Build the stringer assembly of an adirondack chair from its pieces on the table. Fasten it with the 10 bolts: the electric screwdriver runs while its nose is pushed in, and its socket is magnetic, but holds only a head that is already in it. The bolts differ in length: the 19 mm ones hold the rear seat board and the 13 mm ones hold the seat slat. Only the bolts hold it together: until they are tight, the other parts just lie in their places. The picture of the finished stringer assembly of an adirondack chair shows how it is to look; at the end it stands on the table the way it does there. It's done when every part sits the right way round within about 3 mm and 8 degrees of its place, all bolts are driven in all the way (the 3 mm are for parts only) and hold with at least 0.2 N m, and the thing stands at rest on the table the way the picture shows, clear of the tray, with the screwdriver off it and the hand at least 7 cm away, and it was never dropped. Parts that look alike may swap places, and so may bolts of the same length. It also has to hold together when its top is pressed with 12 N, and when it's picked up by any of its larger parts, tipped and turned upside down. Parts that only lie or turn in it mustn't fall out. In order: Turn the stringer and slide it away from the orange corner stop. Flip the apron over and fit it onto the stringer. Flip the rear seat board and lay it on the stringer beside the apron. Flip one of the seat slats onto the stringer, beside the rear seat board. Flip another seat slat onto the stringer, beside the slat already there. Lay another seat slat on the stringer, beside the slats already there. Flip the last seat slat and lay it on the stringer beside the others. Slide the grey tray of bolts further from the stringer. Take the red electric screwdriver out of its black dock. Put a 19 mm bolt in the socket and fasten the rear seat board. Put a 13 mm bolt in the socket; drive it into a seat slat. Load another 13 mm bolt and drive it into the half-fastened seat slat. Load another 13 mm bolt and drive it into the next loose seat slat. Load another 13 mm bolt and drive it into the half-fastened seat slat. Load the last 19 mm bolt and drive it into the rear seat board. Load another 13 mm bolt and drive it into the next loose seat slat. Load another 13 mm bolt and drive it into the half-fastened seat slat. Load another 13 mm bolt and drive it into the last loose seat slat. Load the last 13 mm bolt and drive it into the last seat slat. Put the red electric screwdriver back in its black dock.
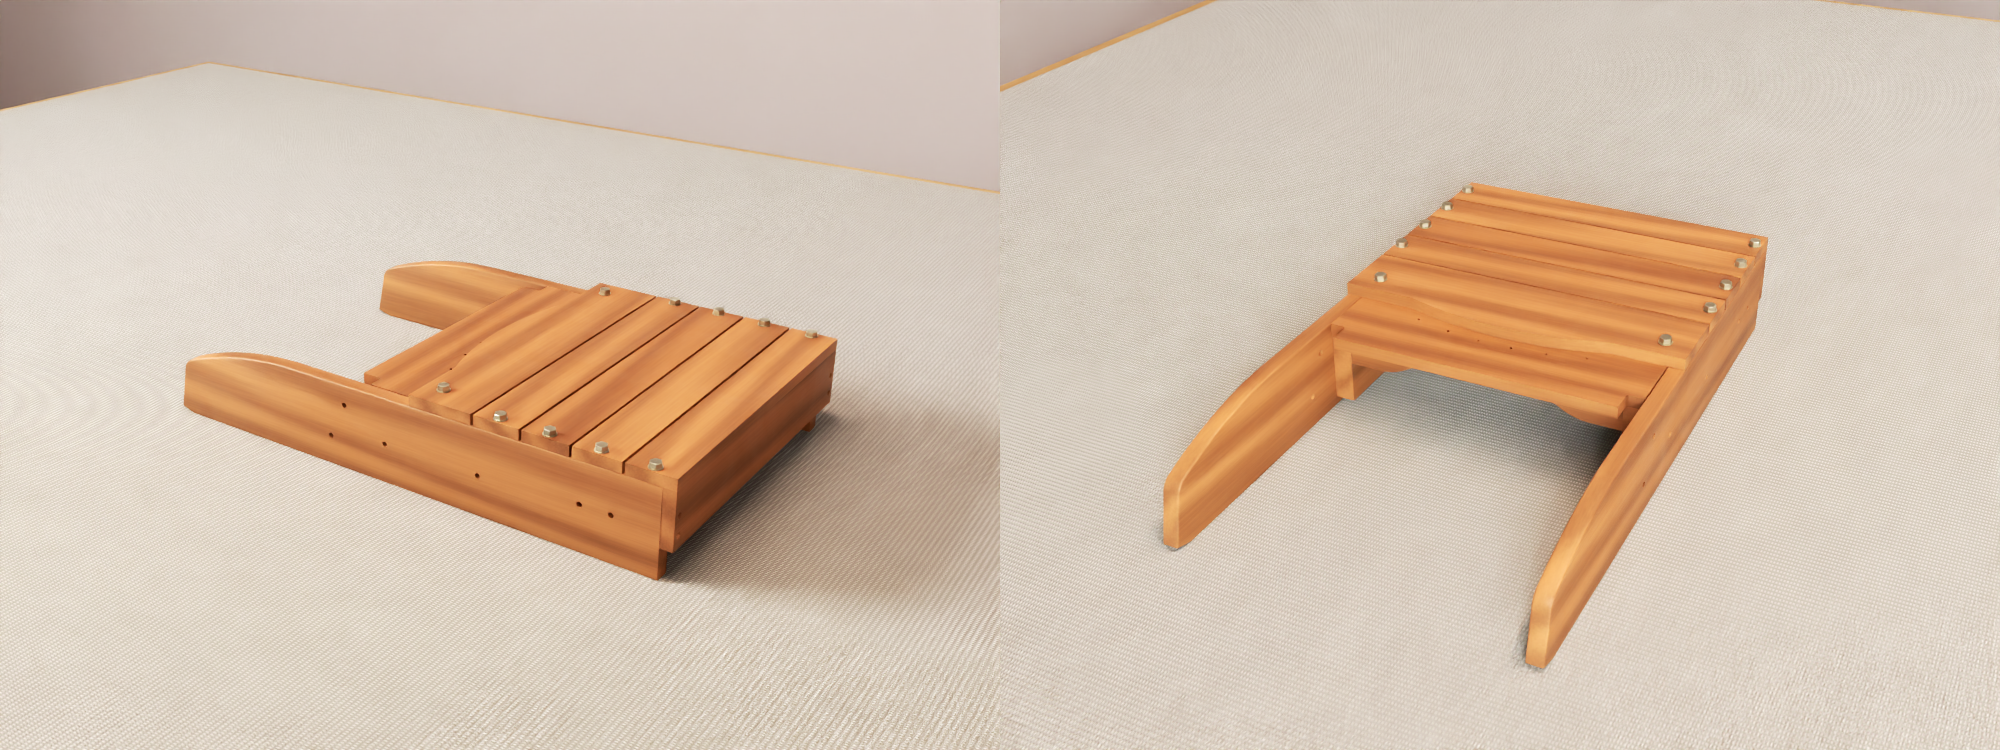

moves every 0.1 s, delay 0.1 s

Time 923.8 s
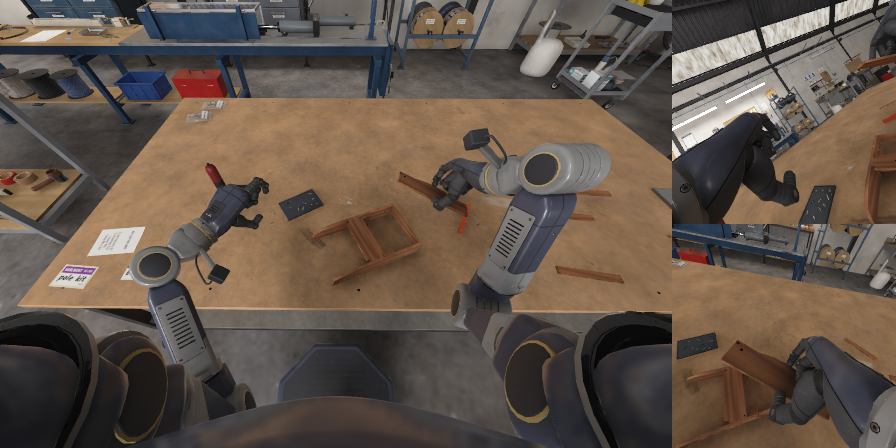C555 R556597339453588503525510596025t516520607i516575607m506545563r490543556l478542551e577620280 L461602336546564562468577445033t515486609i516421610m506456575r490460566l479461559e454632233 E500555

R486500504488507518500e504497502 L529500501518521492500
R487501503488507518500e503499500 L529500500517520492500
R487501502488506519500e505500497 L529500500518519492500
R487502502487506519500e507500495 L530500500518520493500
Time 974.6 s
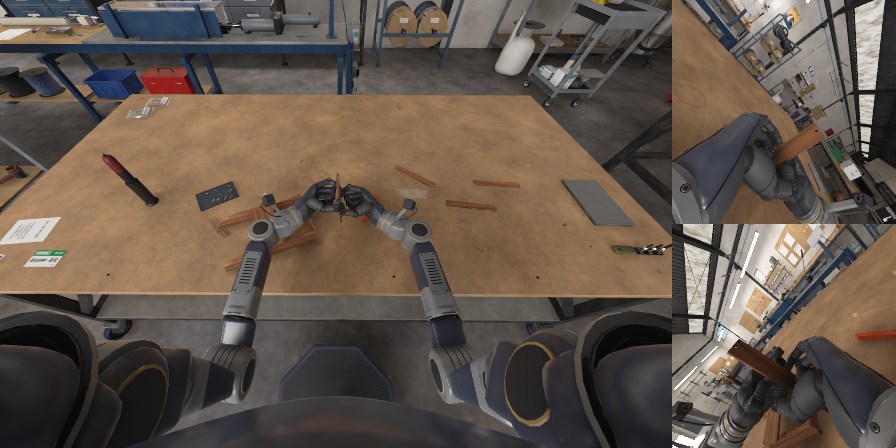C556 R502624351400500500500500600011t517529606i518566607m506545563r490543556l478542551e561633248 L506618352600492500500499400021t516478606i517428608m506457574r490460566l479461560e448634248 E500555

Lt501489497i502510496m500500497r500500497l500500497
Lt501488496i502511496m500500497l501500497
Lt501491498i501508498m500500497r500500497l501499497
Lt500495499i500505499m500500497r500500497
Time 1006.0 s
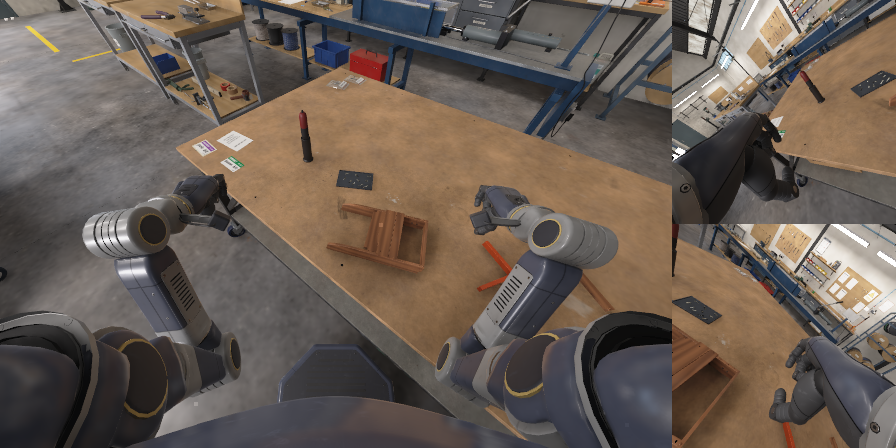C555 R589613331502596529521471593021t517522606i517572608m506544574r490540566l479539560e565634252 L434606334500594534500534406026t516481606i516425608m506456574r490460566l479461560e440634255 E500555

R544513491497515502500
R544512492497514502500
R544512493497514502500
R545513492497515502500
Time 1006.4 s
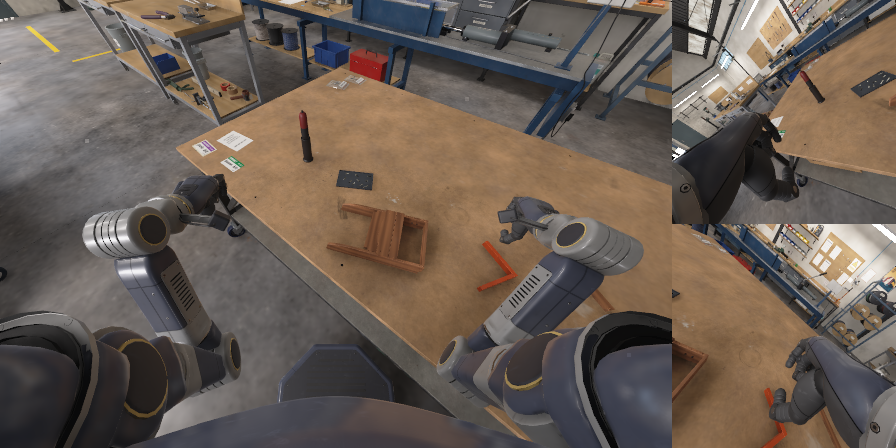C555 R608618327505597524542476588021t517522606i517572608m506544574r490540566l479539560e566634252 L434606334500594534500534406026t516481606i516425608m506456574r490460566l479461560e440634255 E500555

R545512493498514502500
R545512493498514502500
R545512493497515502500
R544512492497515502500
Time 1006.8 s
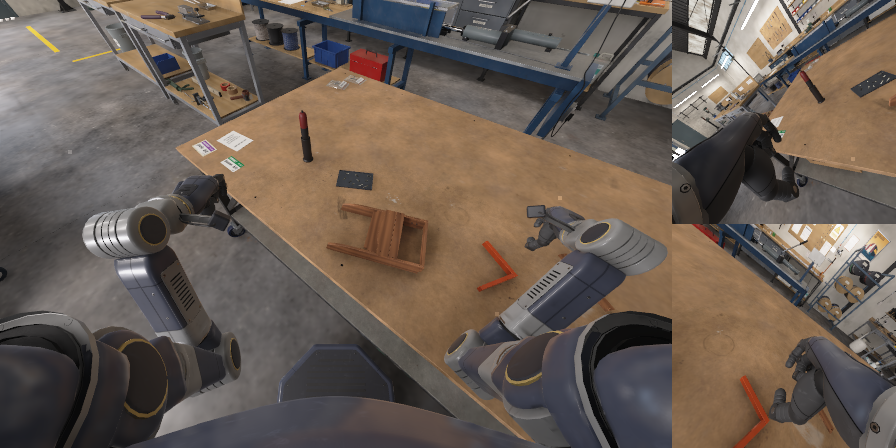C555 R628624325505598519561482577021t517522606i517572608m506544574r490540566l479539560e571632255 L434606334500594534500534406026t516481606i516425608m506456574r490460566l479461560e440634255 E500555

R544512492497514502500
R544513491497514502500e517493506
R544512491497514501500
R544512492497515501500
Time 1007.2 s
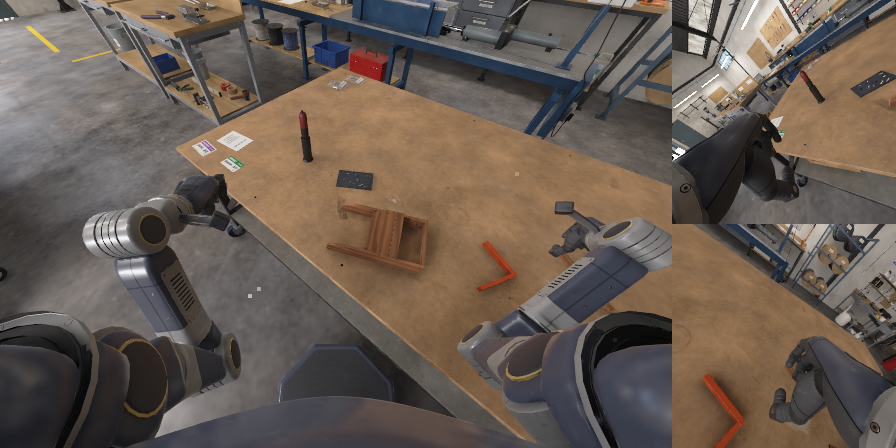C555 R648630321505599513577488563021t517522606i517572608m506544574r490540566l479539560e578630259 L434606334500594534500534406026t516481606i516425608m506456574r490460566l479461560e440634254 E500555

R544512492497515502500
R543512492497514502500
R544512492497514501500
R545512493497515501500
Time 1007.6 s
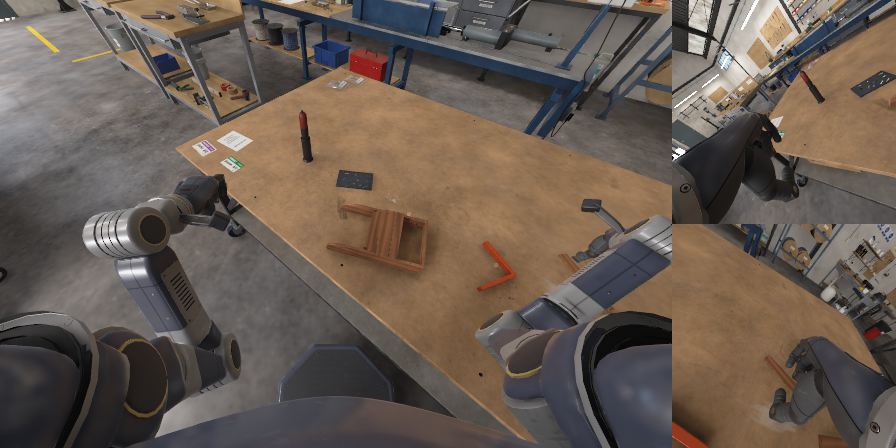C555 R668636318503600507589494545021t517522606i517572608m506544574r490540566l479539560e586625263 L434606334500594534500534406026t516481606i516425608m506456574r490460566l479461560e440634254 E500555

R544513493497514501500
R541514493498513501500
R534519494498512501500
R527524495498509501500
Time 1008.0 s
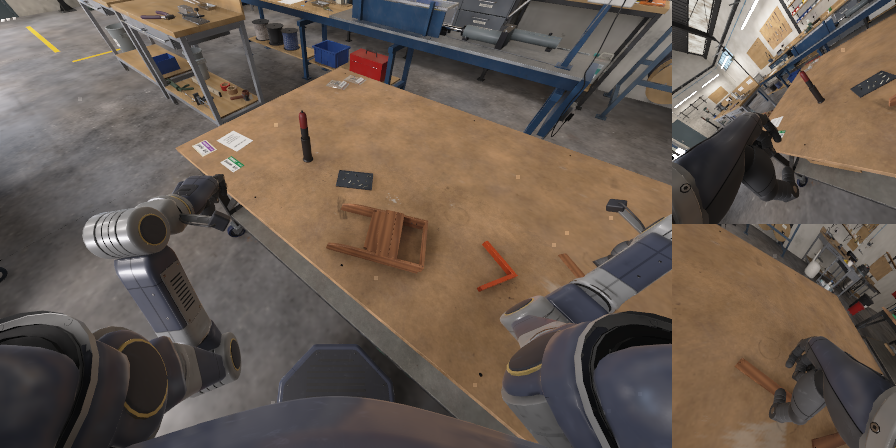C555 R687643315501600502597499526022t517522606i517572608m506544574r490540566l479539560e596616268 L434606334500594534500534406026t516481606i516425608m506456574r490460566l479461560e440634254 E500555

R516529497499506500500
R506532498
R500528499
R499519500
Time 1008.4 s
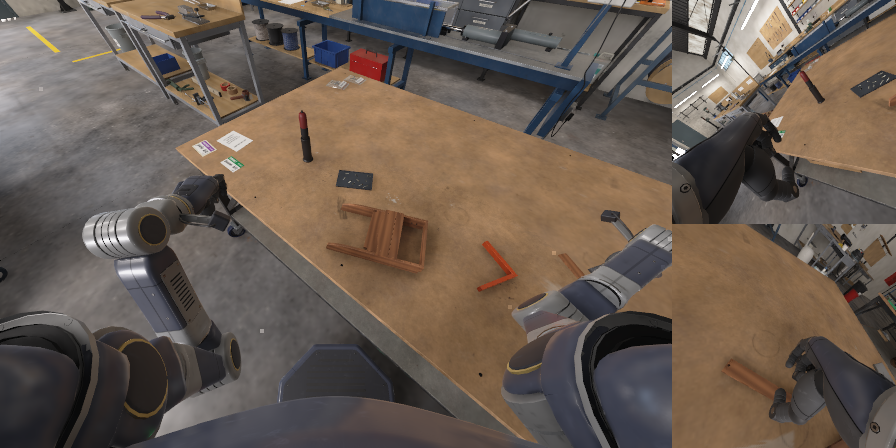C555 R693656314499600500598500518022t517522606i517572608m506544574r490540566l479539560e600613269 L434606334500594534500534406026t516481606i516425608m506456574r490460566l479461560e439634254 E500555

R499508500
R499502499
hold
hold
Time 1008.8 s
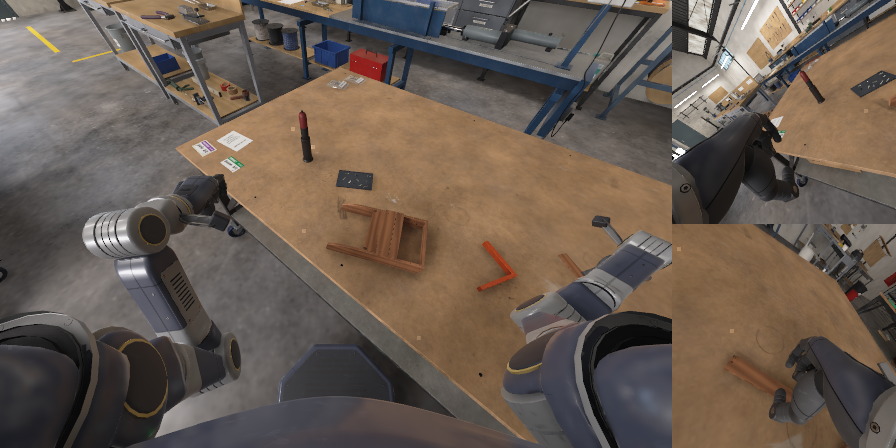C555 R693660314500600501598500518022t517522606i517572608m506544574r490540566l479539560e599613269 L434606334500594534500534406026t516481606i516425608m506456574r490460566l479461560e440634254 E500555

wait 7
R498503498
R498509496
R498515494500499500500
R497519494
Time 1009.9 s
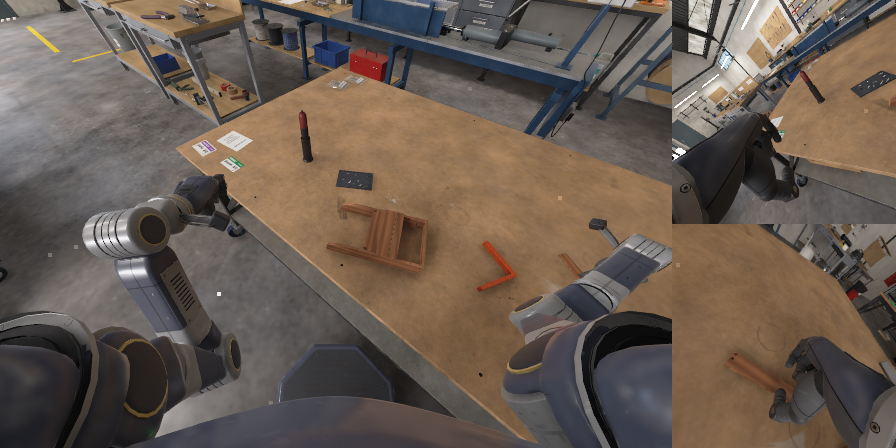C555 R693663313500600501598500519022t517522606i517572608m506544574r490540566l479539560e599614269 L434606334500594534500534406026t516481606i516425608m506456574r490460566l479461560e440634254 E500555

R498517495500499500500
R499513497
R499507499
R499503500
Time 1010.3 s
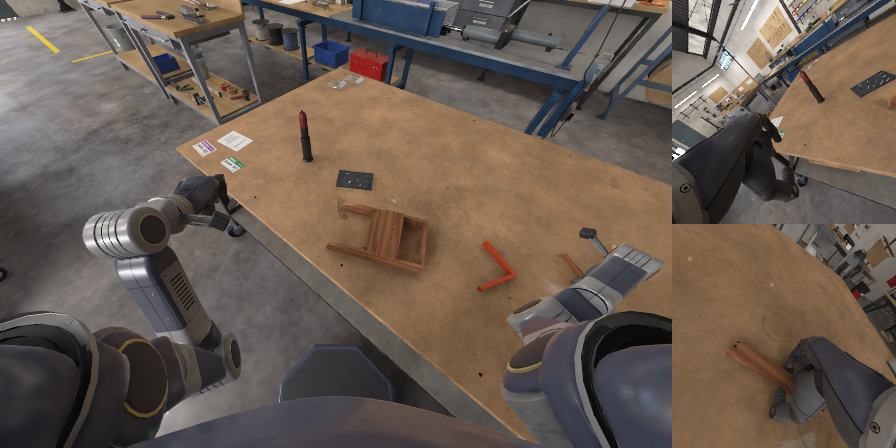C555 R692670312500600500598500520022t517522606i517572608m506544574r490540566l479539560e598615267 L434606334500594534500534406026t516481606i516425608m506456574r490460566l479461560e439634254 E500555

hold
R499500499
Ri500501500
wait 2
Rt500501500i500499500
Rt500505499i500495499m500500499r500500498l500500499
Rt500510498i501491498m500500497r500500497l500500497
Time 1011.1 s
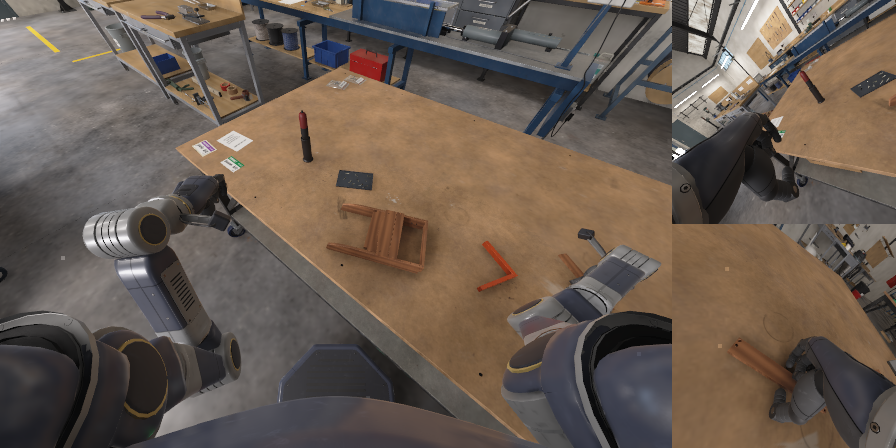C555 R692671312500600500598500520021t517522606i517572607m506544574r490540566l479539560e598615267 L434606334500594534500534406026t516481606i516425608m506456574r490460566l479461560e440634254 E500555

Rt501513497i502488496
Rt501511497i501490497m500500497r500500497l501500497
Rt501507498i501494498m500500497r500500497l501501497
Rt501508497i501493497m500500497
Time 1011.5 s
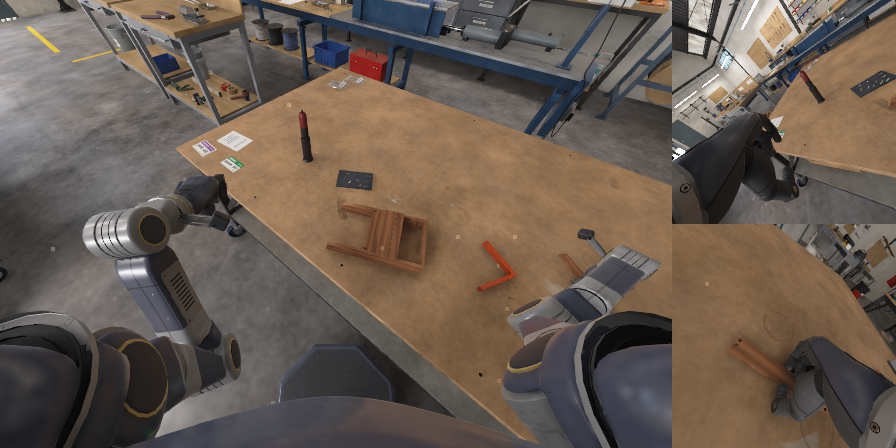C555 R692671312500600500598500520012t517528605i518566606m506544571r490540563l479539557e598615267 L434606334500594534500534406026t516481606i516425608m506456574r490460566l479461560e439634254 E500555

Rt501509497i501491497m500500497r500500497l500500498
Rt502511496i502489496m500500497l500500498
Rm500500497r500501497l500500498
Rt502512495i502488495m500500497l500501498
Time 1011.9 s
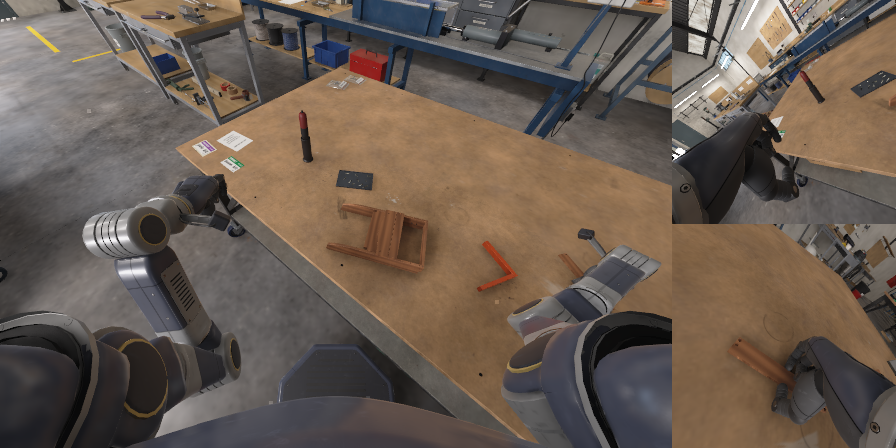C555 R692671312500600500598500520011t517529606i517566607m506544567r490540560l479540554e598615267 L434606334500594534500534406026t516481606i516425608m506456574r490460566l479461560e440634255 E500555

Rm500500497r500501498
Rm500501498l500501499
Rm500501498r499501498l500501499
hold
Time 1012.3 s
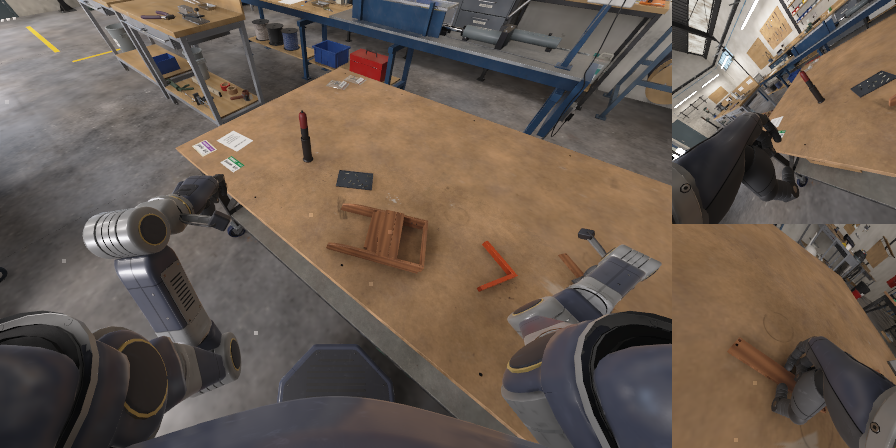C555 R692671312500600500598500520011t517529606i517566607m506545563r490541557l479541552e599615267 L434606334500594534500534406026t516481606i516425608m506456574r490460566l479461560e440634255 E500555

Rl500501499
Rr500501499
hold
R499498499r500501500
R499496499
R499492500
R499487500e498500504
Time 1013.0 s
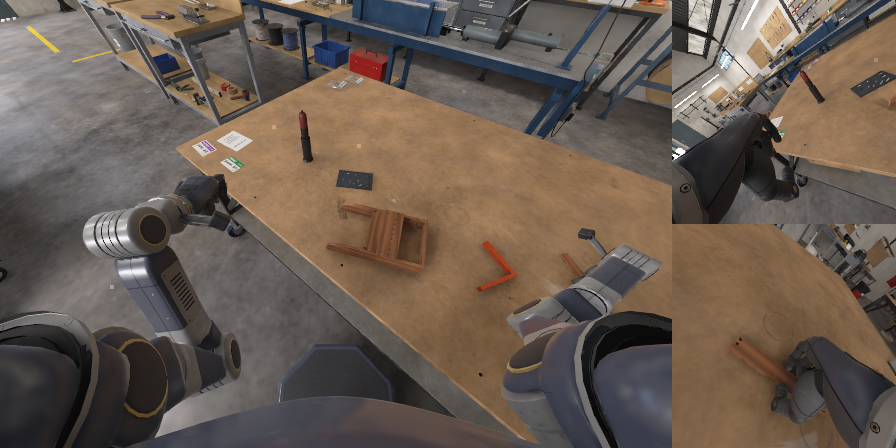C555 R692670312500600500598500520011t518529606i517565607m506545563r490543556l478542551e598615267 L434606334500594534500534406026t516481606i516425608m506456574r490460566l479461560e440634254 E500555

R499481499
R499477499
R499476499t500512494
R500477499
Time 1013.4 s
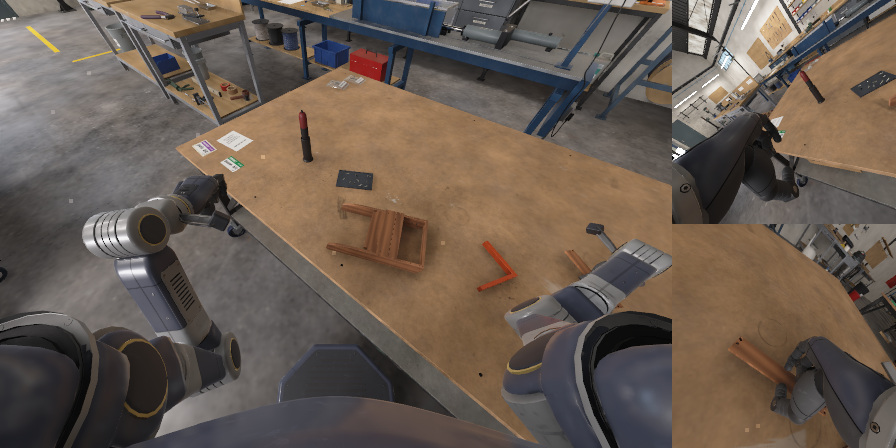C555 R692663312500600500598500520011t518529607i518565607m506545563r490543556l478542551e598615268 L434606334500594534500534406026t516481606i516425608m506456574r490460566l479461560e439634255 E500555

R500483499
R499489500
R499494500
hold
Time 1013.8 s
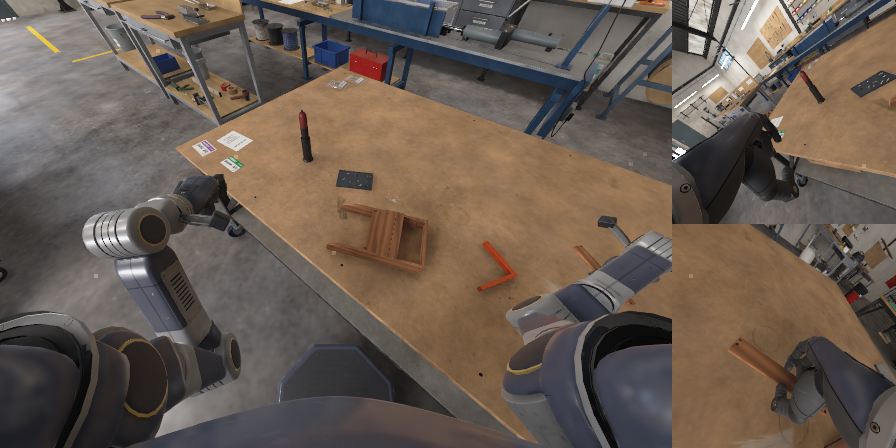C555 R692656312500600500598500520011t518529606i517565607m506545563r490543556l478542551e598615269 L434606334500594534500534406026t516481606i516425608m506456574r490460566l479461560e439634255 E500555

hold
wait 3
R497498499
R492496500501498499500
R484492502501495499500
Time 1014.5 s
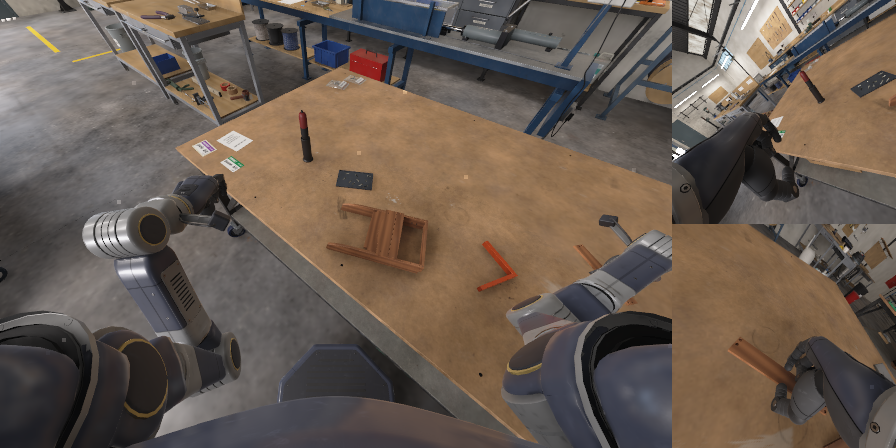C555 R692656312500600500598500520011t518529606i517565607m506545563r490543556l478542551e598615269 L434606334500594534500534406026t516481606i516425608m506456574r490460566l479461560e439634255 E500555

R475488503502492499500
R467484505503490498500
R460482506503488498500
R456480506502486498500
